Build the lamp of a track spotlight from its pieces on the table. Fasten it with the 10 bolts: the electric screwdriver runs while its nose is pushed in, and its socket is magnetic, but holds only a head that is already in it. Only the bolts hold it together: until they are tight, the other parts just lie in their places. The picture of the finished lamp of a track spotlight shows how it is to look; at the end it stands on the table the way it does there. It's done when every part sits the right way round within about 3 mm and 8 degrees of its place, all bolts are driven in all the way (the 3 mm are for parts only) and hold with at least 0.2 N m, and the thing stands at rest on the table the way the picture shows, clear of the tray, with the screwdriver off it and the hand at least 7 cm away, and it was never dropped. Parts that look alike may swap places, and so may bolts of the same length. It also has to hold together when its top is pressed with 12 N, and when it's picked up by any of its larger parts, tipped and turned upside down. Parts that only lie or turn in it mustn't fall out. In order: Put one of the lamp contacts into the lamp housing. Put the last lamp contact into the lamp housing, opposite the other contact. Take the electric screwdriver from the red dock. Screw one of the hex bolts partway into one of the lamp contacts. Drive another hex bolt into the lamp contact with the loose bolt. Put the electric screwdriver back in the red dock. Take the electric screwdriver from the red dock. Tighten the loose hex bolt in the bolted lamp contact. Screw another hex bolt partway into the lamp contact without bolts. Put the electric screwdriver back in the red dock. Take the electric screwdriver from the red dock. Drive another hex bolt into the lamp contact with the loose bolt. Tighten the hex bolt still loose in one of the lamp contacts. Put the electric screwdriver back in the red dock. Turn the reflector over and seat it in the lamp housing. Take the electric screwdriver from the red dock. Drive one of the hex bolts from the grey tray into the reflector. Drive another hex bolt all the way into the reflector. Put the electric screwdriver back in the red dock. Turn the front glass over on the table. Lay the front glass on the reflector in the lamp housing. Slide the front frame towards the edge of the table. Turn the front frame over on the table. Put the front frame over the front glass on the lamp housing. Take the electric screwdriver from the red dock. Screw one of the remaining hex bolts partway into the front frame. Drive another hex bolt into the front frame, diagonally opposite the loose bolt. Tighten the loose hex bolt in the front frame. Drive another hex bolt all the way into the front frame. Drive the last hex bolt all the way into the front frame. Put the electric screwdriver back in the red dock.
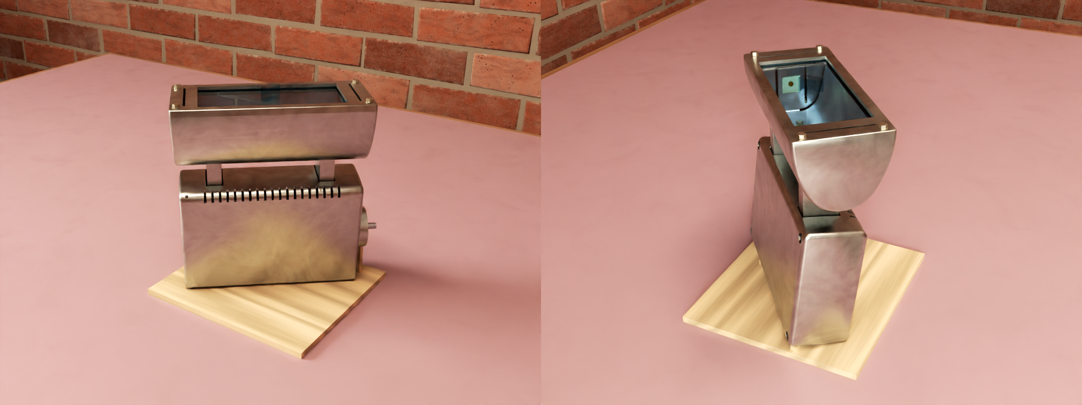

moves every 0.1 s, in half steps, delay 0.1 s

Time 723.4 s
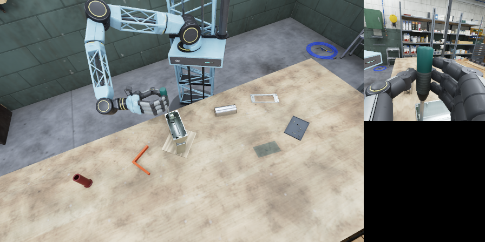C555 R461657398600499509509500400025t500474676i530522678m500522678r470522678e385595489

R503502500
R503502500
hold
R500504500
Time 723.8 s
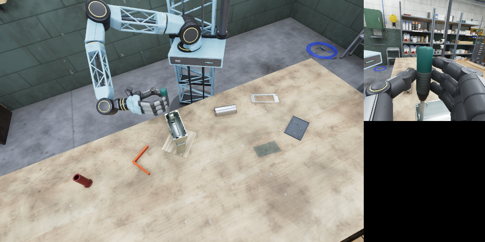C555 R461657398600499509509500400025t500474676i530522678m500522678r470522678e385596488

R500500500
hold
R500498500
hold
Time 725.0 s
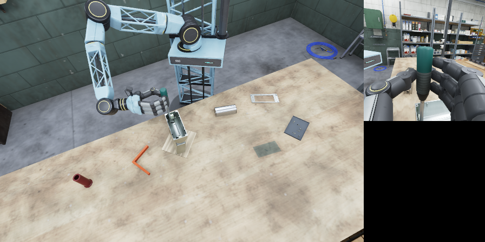C555 R461657398600499509509500400025t500474676i530522678m500522678r470522678e385596488

hold
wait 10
R500498500
R500496500
hold
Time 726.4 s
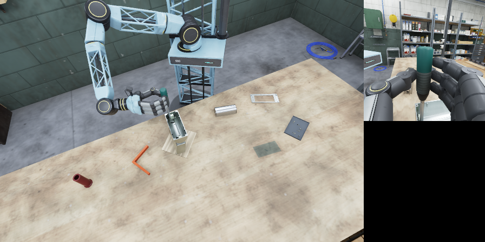C555 R461657398600499509509500400025t500474676i530522678m500522678r470522678e385595488

R500496500
hold
hold
hold
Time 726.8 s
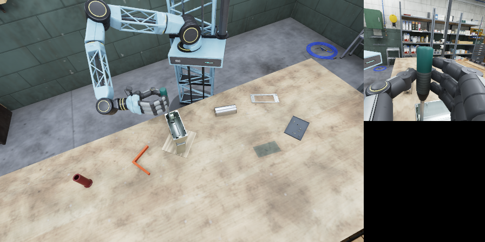C555 R461656397600499509509500400025t500474676i530522678m500522678r470522678e385595488

hold
hold
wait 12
R501500501
R500502500
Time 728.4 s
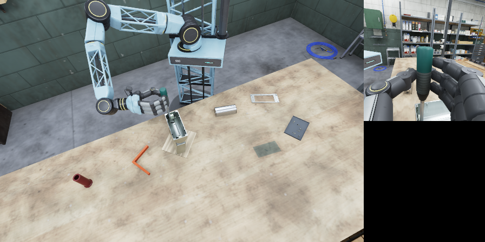C555 R461657398600499509509500400025t500474676i530522678m500522678r470522678e385595488

R500502500
R500502500
hold
R500502500
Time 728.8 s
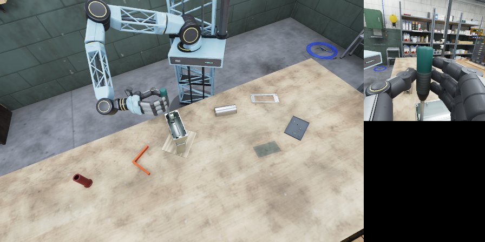C555 R461657398600499509509500400025t500474676i530522678m500522678r470522678e385596488

R501502499
R503504500
R501504501m500485495
R499504501
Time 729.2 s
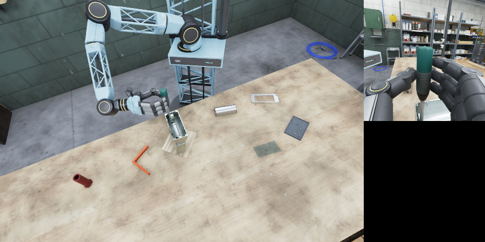C555 R461658397600499509509500400025t500474676i530522678m500522678r470522678e385596488

R500502500
R500502500
hold
R500502500
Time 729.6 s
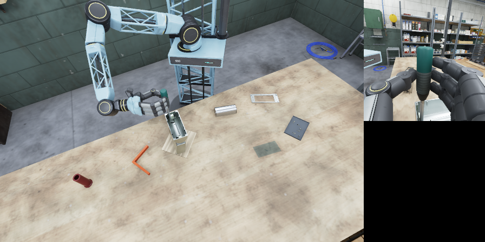C555 R461659397600498509509500400025t500474676i530522678m500522678r470522678e385597488

hold
R500500500
hold
hold
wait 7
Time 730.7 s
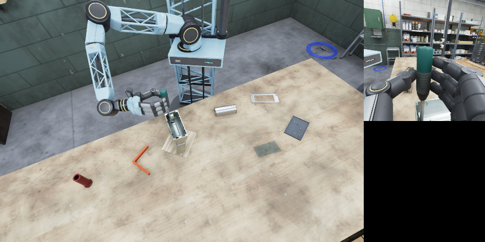C555 R461659397600499509509500400025t500474676i530522678m500522678r470522678e385597488

hold
hold
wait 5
Ri500487496
hold
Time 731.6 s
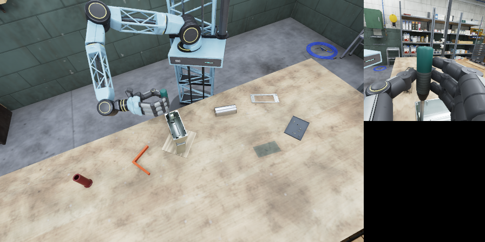C555 R461659397600499509509500400025t500474676i530522678m500522678r470522678e385597488

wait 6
R501502501
R501504501
R500506500
hold
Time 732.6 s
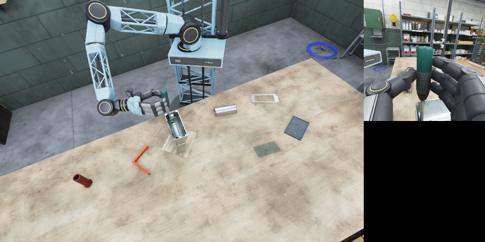C555 R461659398600498509509500400025t500474676i530522678m500522678r470523678e385597488

R500504500
hold
hold
hold
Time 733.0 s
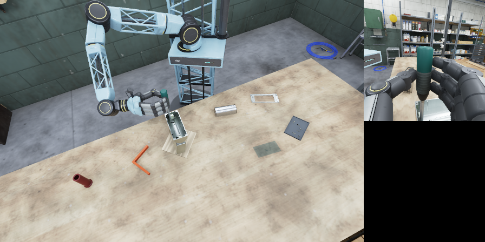C555 R461659398600498509509500400025t500474676i530522678m500522678r470522678e385597488

R500504500
hold
hold
hold
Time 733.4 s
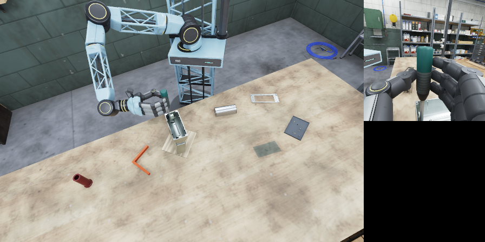C555 R461660398600498509509500400025t500474676i530522678m500522678r470522678e385597488

hold
R500504500
hold
hold
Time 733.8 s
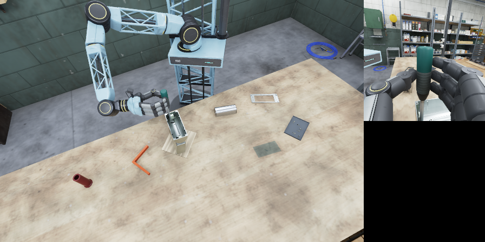C555 R461660398600498509509500400025t500474676i530522678m500522678r470522678e385597488

hold
hold
R500504500
hold
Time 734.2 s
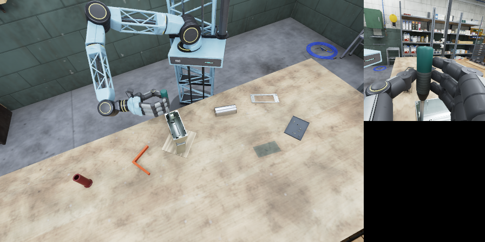C555 R461660398600498509509500400025t500474676i530522678m500522678r470522678e385597488

hold
hold
hold
R500504500
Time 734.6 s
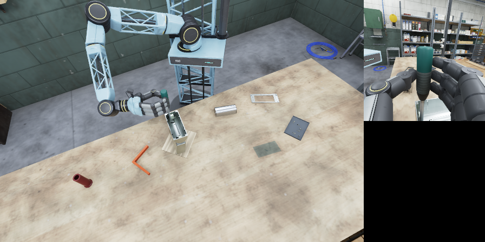C555 R461660398600498509509500400025t500474676i530522678m500522678r470522678e385598488

hold
hold
hold
R500504500
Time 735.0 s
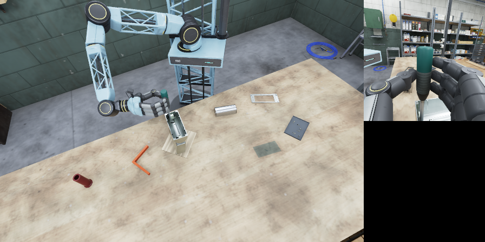C555 R461660398600498509509500400025t500474676i530522678m500522678r470522678e385598488

hold
hold
hold
hold
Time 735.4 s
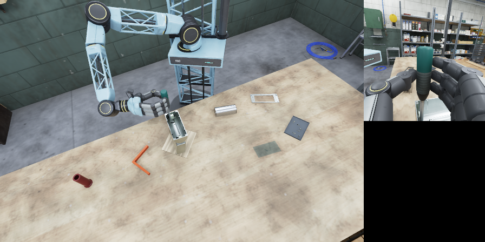C555 R461660398600498509509500400025t500474676i530522678m500522678r470522678e385598487

R500504500
hold
hold
hold
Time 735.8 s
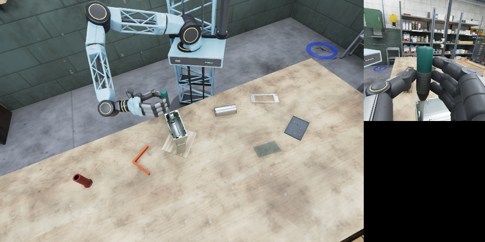C555 R461660398600498509509500400025t500474676i530522678m500522678r470522678e385598487

hold
R500504500
hold
hold
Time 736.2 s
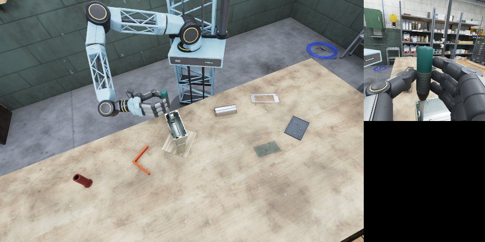C555 R461660398600498509509500400025t500474676i530522678m500522678r470522678e385598487

hold
hold
R500504500
hold
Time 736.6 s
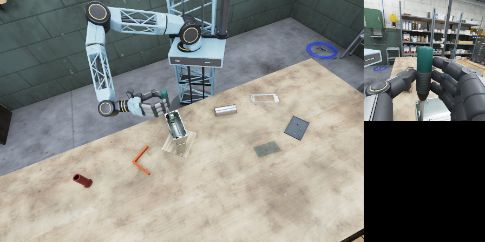C555 R461661398600498509509500400025t500474676i530522678m500522678r470522678e385598487

hold
hold
R500504500
hold
